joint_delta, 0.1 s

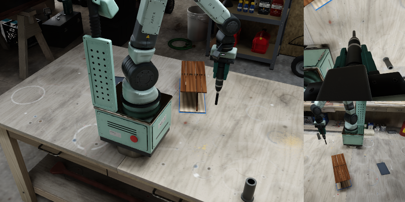R joints 43 7 -7 127 1 46 -58, 217 -287 313, -1 1 -100, 12 -99 -1, 31. Camera -927 -554 1003, 72 37 -58, 45 -89 -1

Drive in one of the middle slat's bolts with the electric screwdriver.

R442505537487502505569469
